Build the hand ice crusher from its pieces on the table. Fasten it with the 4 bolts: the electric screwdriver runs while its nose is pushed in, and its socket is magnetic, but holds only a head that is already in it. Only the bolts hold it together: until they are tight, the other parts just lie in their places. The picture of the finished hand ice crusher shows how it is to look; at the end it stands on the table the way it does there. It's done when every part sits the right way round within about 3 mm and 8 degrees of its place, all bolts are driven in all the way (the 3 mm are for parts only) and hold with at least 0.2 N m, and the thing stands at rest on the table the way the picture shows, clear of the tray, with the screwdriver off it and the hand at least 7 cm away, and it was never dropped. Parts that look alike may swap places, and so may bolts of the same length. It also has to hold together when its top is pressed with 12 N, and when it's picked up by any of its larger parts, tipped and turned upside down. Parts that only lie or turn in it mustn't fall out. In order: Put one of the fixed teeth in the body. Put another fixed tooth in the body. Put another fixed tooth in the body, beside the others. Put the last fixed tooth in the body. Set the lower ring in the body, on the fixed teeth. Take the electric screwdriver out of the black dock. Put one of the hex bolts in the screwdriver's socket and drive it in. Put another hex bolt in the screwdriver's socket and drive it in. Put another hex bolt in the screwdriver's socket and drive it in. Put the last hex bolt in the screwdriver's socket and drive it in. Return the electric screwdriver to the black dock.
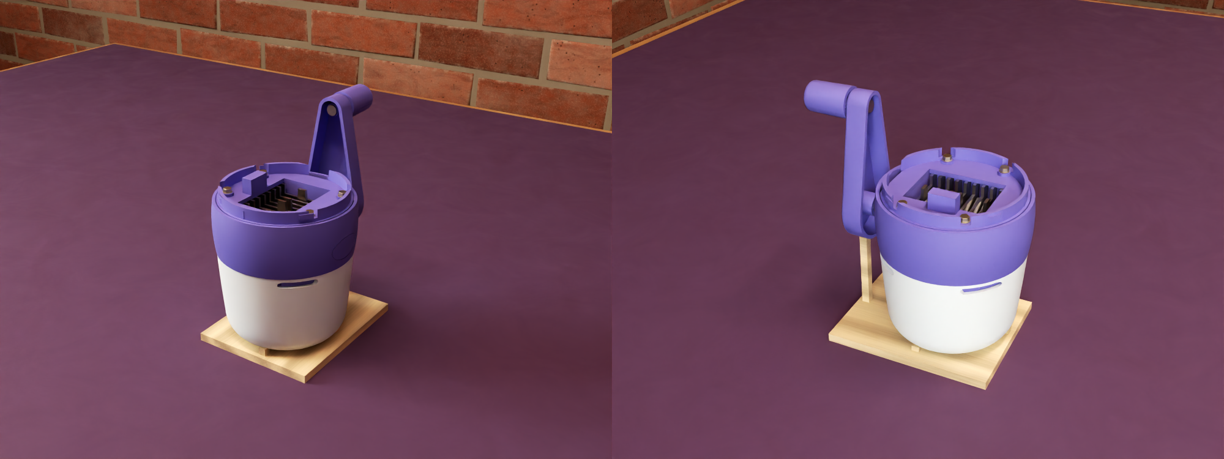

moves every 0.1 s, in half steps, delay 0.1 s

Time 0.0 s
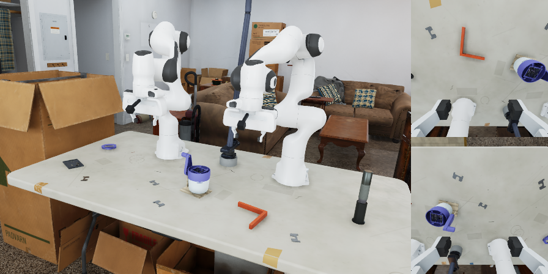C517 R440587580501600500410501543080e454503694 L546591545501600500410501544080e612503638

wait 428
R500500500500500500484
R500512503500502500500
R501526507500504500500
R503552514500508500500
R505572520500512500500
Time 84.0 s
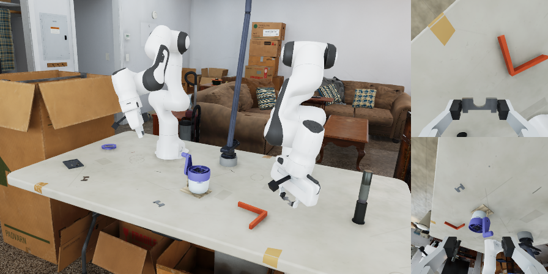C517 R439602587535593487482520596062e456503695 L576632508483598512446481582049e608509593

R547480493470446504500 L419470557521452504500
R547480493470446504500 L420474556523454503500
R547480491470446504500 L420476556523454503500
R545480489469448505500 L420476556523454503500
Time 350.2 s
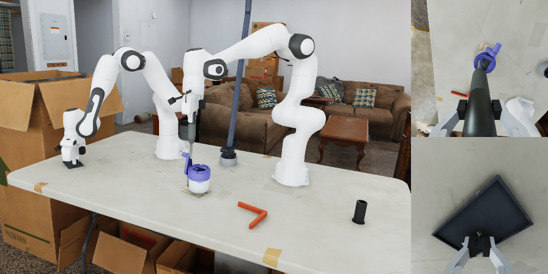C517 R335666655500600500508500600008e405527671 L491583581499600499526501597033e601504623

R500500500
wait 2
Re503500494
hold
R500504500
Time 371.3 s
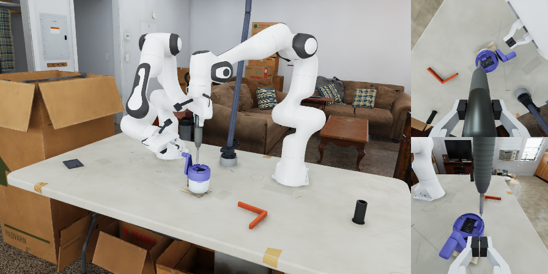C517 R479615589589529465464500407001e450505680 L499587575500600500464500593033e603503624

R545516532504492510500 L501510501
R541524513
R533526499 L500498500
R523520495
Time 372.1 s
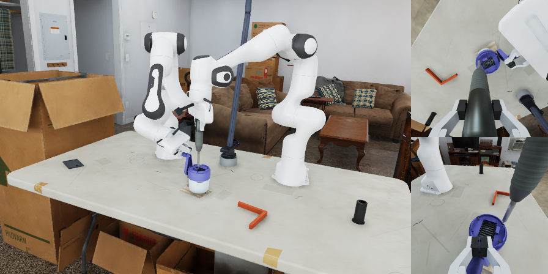C517 R490621594589535470468500405001e451506678 L499590575500600500464500593033e603503624

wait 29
L499502501
L497508500499500499500
L496514501
L497512500
L500508500
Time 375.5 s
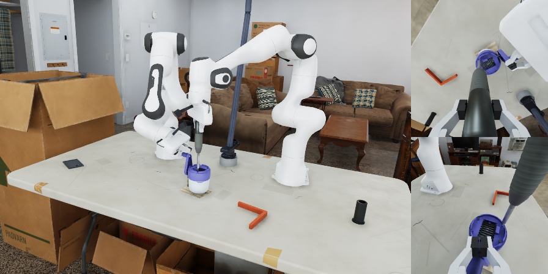C517 R490621594589535470468500405001e451506679 L498592575501600499464501593033e602504622

hold
L500500500
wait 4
L500500500
L500504500
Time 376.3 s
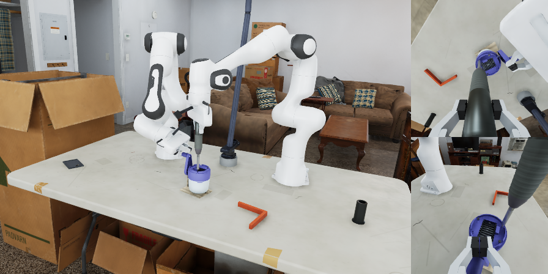C517 R490621594589535470468500405001e451506679 L498593575501600499464501593033e602504622

L500506500
L500504500
hold
hold
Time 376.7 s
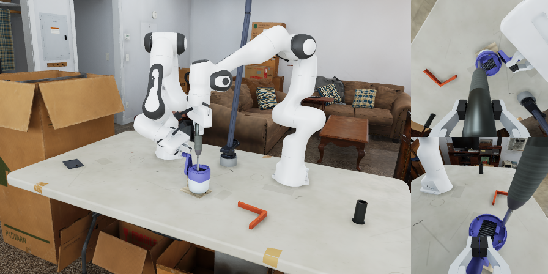C517 R490621594589535470468500405001e451506679 L498594575501600499464501593033e601504622

L500498500
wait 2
R500504500 L500502500
R500508500 L500512500
R500510500 L500518500
R500508500 L500520500
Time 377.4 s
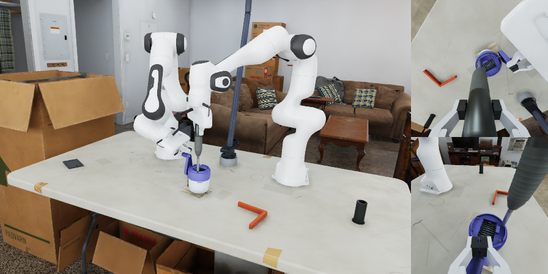C517 R490622594589535470468500405001e450506677 L498596575501600499464501593033e601504621

R500506500 L500520500
R500504500 L501514501
L501512501
R500504500
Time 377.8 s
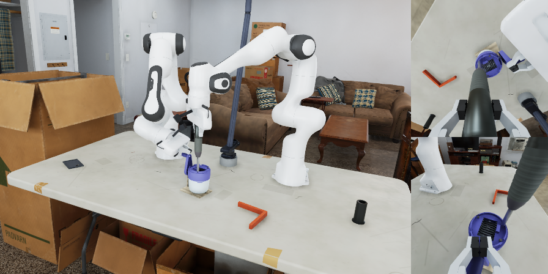C517 R490623594589535470468500405001e450507676 L498596575501600499464501593033e600504621

R500506500
hold
hold
hold
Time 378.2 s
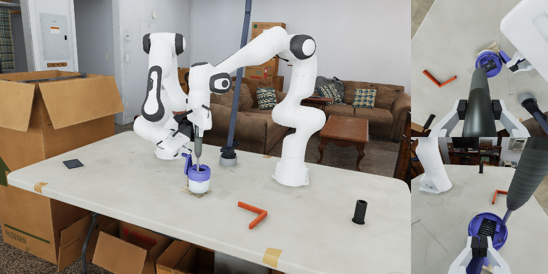C517 R490623594589534470468500405001e450507676 L498597575502600499464501593033e600504621

L503512500
R501508501
hold
L500512500
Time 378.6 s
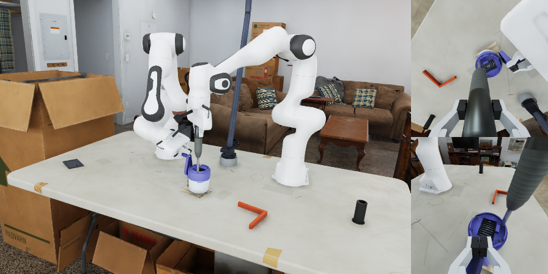C517 R490623594589534470468500405001e449507676 L498597575501600499464501593033e600504621

R500506503
hold
hold
hold
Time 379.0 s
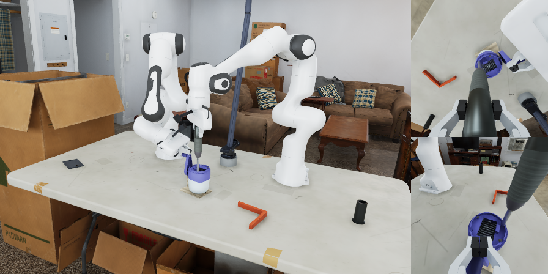C517 R490623594589534470468500405001e449507676 L498597575502600499464501593033e600504621

R501508501
L501512501
hold
R500506503
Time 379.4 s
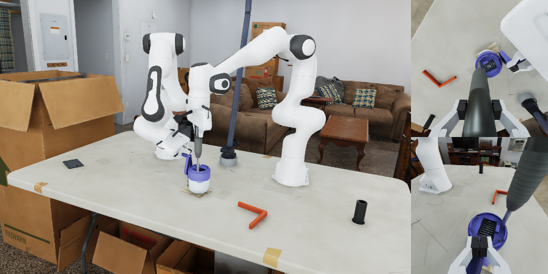C517 R490623594589534470468500405001e449507676 L498597575502600499464501593033e600504621

hold
hold
R501508501
hold
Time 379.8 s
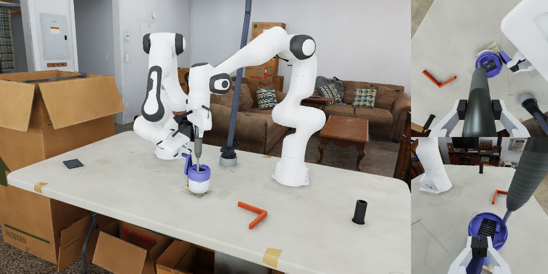C517 R490623594589534470468500405001e449507676 L498597575502600499464501593033e600504621

L503512500
hold
hold
R501506501 L500512500
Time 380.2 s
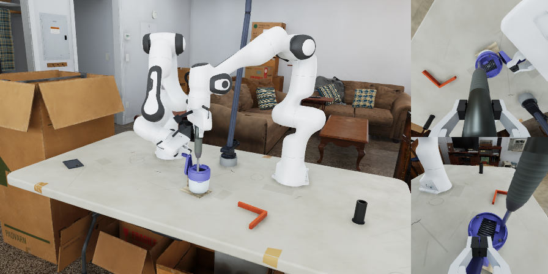C517 R490623594589534470468500405001e449507676 L498597575501600499464501593033e600504621

hold
R501508501
hold
hold
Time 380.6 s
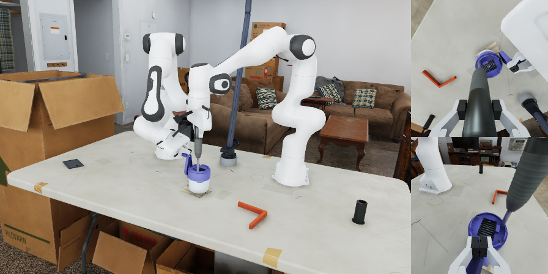C517 R490623594589534470468500405001e449507676 L498597575502600499464501593033e600504620

L501512501
hold
hold
R500506503
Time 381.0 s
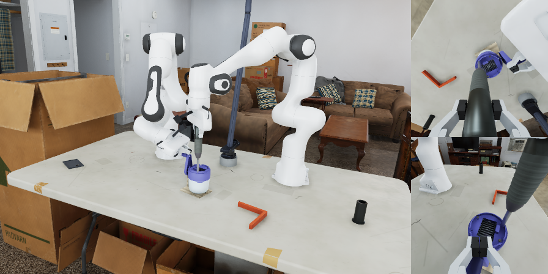C517 R490623594589534470468500405001e449507676 L498597575501600499464501593033e600504620

R500508503
hold
hold
hold
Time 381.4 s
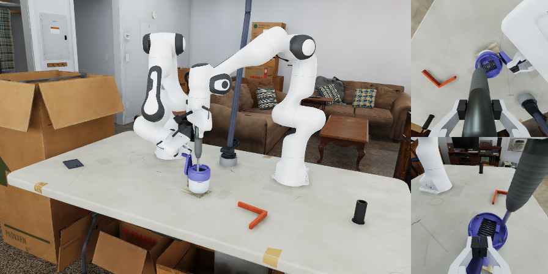C517 R490623594589534470468500405001e449507676 L498597575501600499464501593033e600504620

hold
hold
hold
hold
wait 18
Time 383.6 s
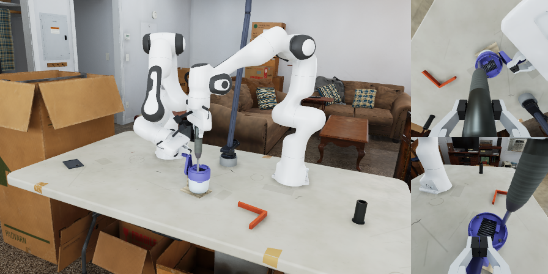C517 R490623594589534470468500405001e449507676 L498597575501600499464501593033e600504620

hold
hold
hold
hold
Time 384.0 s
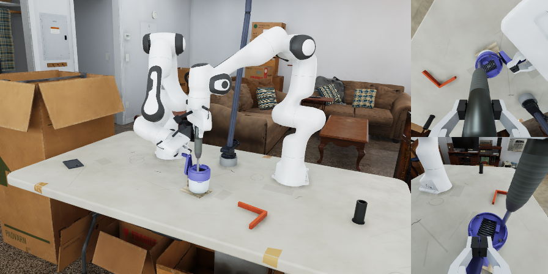C517 R490623594589534470468500405001e449507676 L498597575501600499464501593033e600504620

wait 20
L501506501
L501494501
L501480501
L500472500
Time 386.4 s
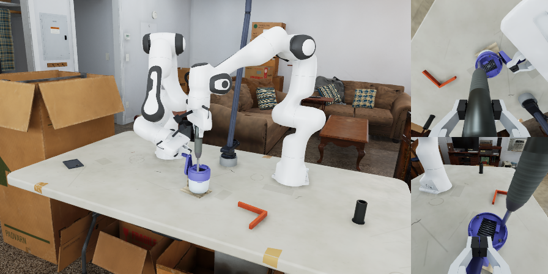C517 R490623594589534470468500405001e449507676 L498596575501600499464501593033e601504621

L500458500
L500448500
R500500503 L500448500
R499486504 L500456500
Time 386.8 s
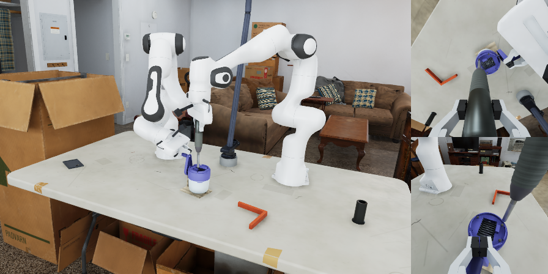C517 R490623594589534470468500405001e450507676 L498588575501600499464501593033e603503624

R487470504 L500472500
R466460511 L500486500
R439470512503498509512 L500496500
R418490505507494521500
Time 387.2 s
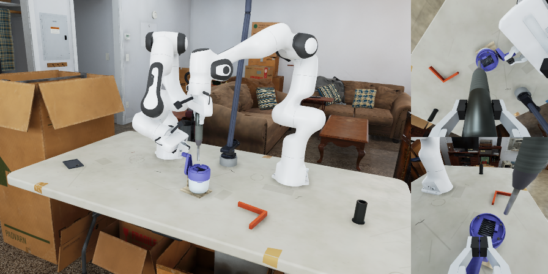C517 R485617596589535470468500405001e454504684 L498583575501600499464501593033e604503625

R405512495511488534500
R403530486512484544500 L500498500
R404542479515480550500
R403546478518480550500
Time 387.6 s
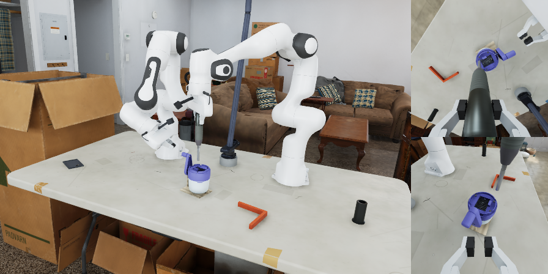C517 R466620595579559482477501403013e450505683 L498583575501600499464501593033e604503625

R401544482518480550500
R398542488515478547500
R398540493512478541500
R397538503511480537500
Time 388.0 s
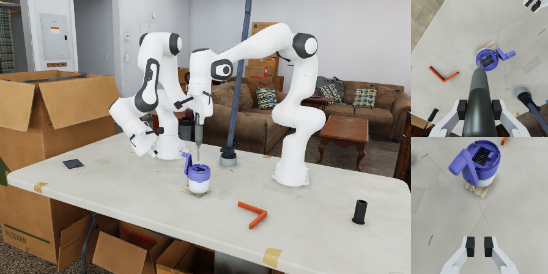C517 R445629592557582501491507401013e442508675 L498583575501600499464501593033e604503625

R398534513508480531500
R398530519505480526500
R399528523503480520500
R402526529498480516500
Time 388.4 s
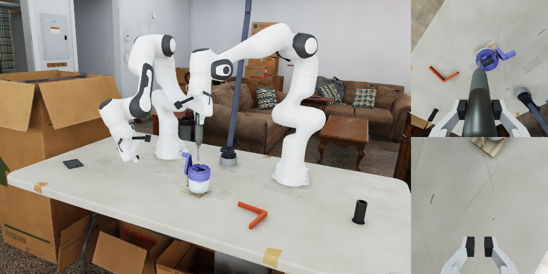C517 R424636595538591513504512401013e436510672 L498583575501600499464501593033e604503625

R402522534497482511500
R401520539496484510500
R403518542494484506500
R408516546493484504500
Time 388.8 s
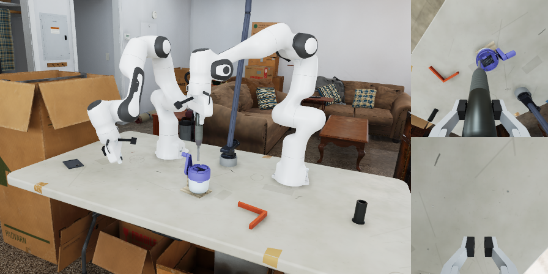C517 R403640602530594515516510402013e431512672 L498583575501600499464501593033e604503625

R410514549491484503500
R412514550490484504500
R409512550489486506500
R413510552489486506500
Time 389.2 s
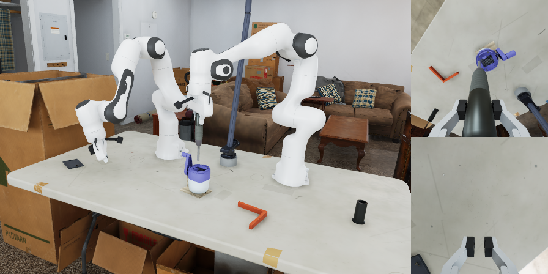C517 R385643612526596512528504404013e425513675 L498583575501600499464501593033e604503625

R413508554489486508500
R415506556487484510500
R413504557486484514500
R415500559484486518500
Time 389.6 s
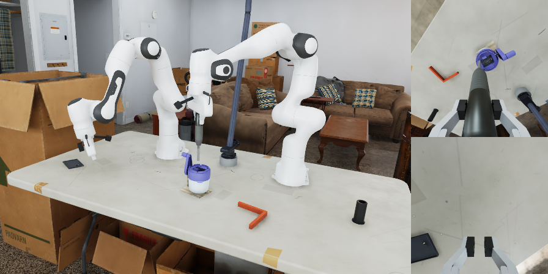C517 R366644624520598505539497408013e420513678 L498583575501600499464501593033e604503625

R417496561484486521500
R417492564481486524500
R420498564480484528500
R423508564480484534500
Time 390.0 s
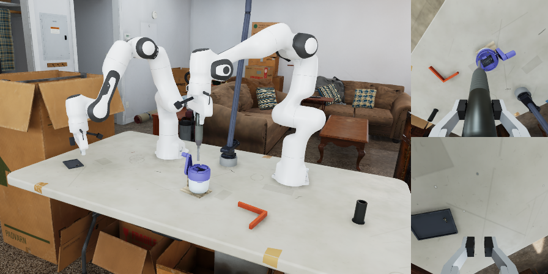C517 R349644637504600494550492414013e418513684 L498583575501600499464501593033e604503625

R434526553481484538500e454518536
R453546538487486538500
R476552518490490532500e435538525
R491544506493492524500
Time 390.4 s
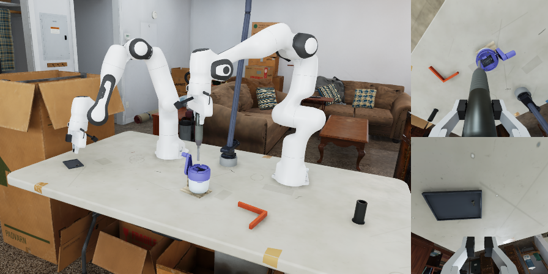C517 R337650647481596482562498421013e407518690 L499583575501600499464501593033e604503625

R499528501
R501514496497498506500
hold
hold
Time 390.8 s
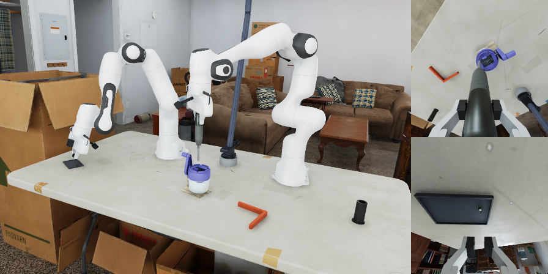C517 R336655648473594479564501423013e403521690 L498583575501600499464501593033e604503625

R500500500
R500500500
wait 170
R500500500500500500507
R500500500500504497500
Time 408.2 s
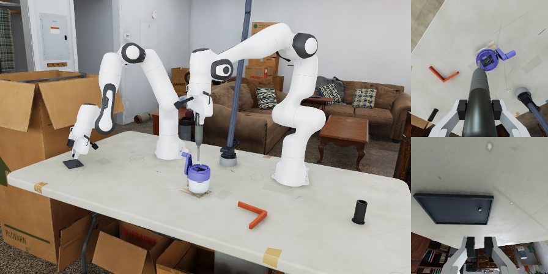C517 R336655648473594479564501423013e403521690 L498583575501600499464501593033e604503625

R500502500499510496500
R500504500499518493500
R501506501497526489500
R501506501497532489500
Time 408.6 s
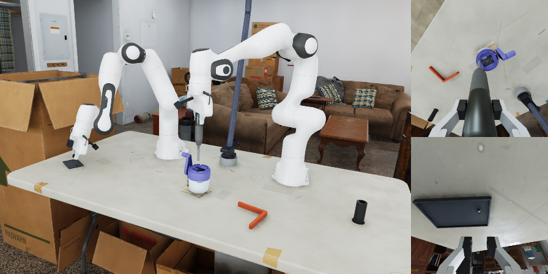C517 R336656648476595480553496416020e403521689 L498583575501600499464501593033e604503625

R501506504499534487500
R503506500499534487500
R501506501499536487500
R503506500499536487500
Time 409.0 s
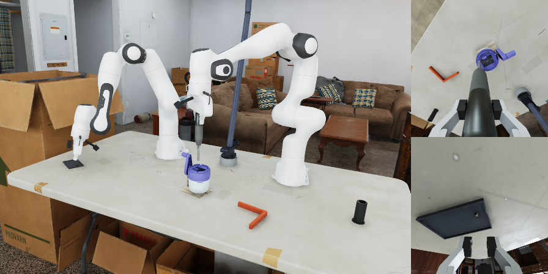C517 R336657648480597485529491405020e404521685 L498583575501600499464501593033e604503625

R501506501499534487500
R501506501500534489500
R503506503500536489500
R501506501502536490500
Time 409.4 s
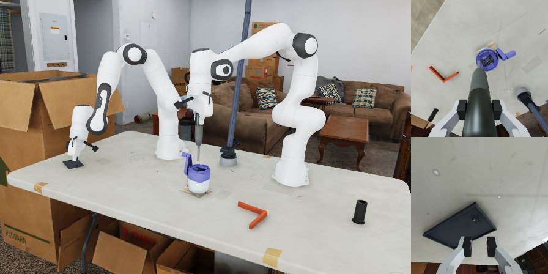C517 R337658648485598488502489401020e406521682 L498583575501600499464501593033e604503625

R500508503503536489500
R503508500503534489500
R501506504502536490500
R501506501503536492500
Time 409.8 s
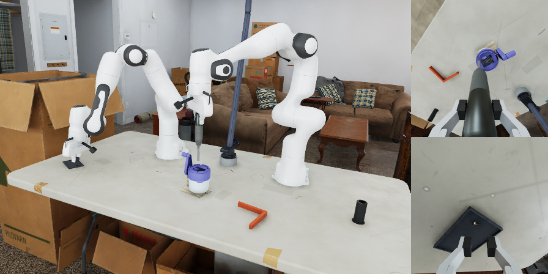C517 R337660649491599493475491404020e407522677 L498583575501600499464501593033e604503625

R501508501503536492500
R503506500503534492500
R500506503503534492500
R501506501504534493500
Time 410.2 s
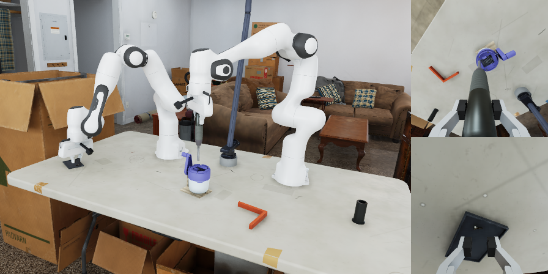C517 R337661649496600497450495414020e407523673 L498583575501600499464501593033e604503625

R501506501504532493500
R503506500506526494500
R501508501504520496500
R501514501503512497500
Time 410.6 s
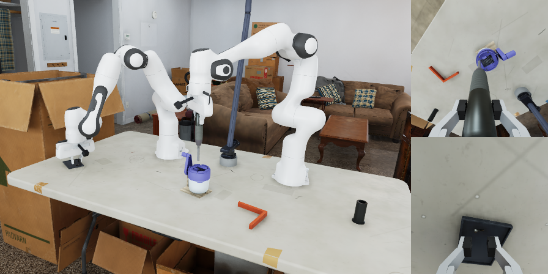C517 R338663650500600500433500426020e408525670 L498583575501600499464501593033e604503625

R499518501501506499500
R500514500500502500500
R500506500
hold
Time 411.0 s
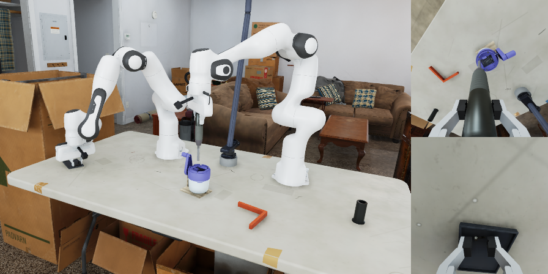C517 R337666650500600501431501428020e406526669 L498583575501600499464501593033e604503625

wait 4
R499504499500500500491
hold
hold
hold
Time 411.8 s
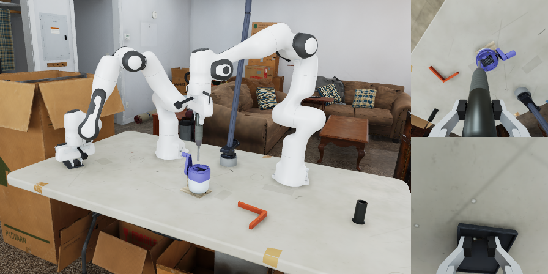C517 R337666650500600501431501428014e406527669 L498583575501600499464501593033e604503625

R501500501500500500495
R499500504
R494500508
R493500507
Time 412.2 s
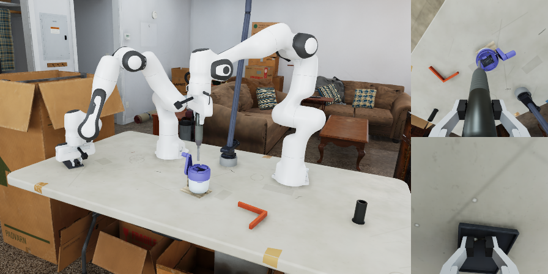C517 R337666651500600501431501428014e406527669 L498583575501600499464501593033e604503625

R497500503500500500514
R500500500500500500505
hold
hold
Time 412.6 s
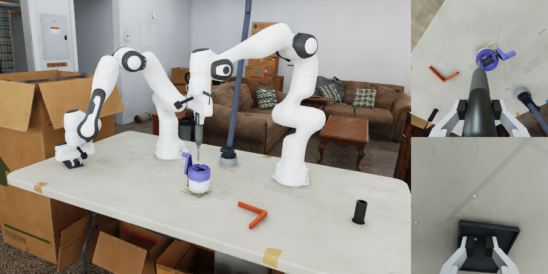C517 R336666651500600501431501428023e406527669 L498583575501600499464501593033e604503625

hold
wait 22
R500498500
R500488500500496500500
R500480500500492500500
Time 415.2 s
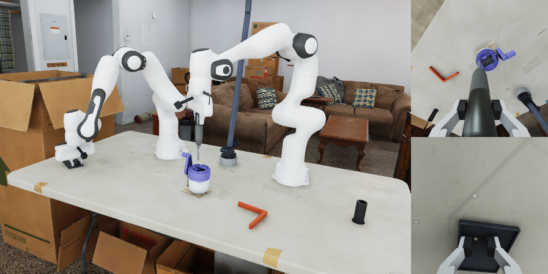C517 R336665651500600501432501427019e406526670 L498583575501600499464501593033e604503625

R499484499500482500500
R500496497500472500500
R499502499500466500500
R499500499500464500500
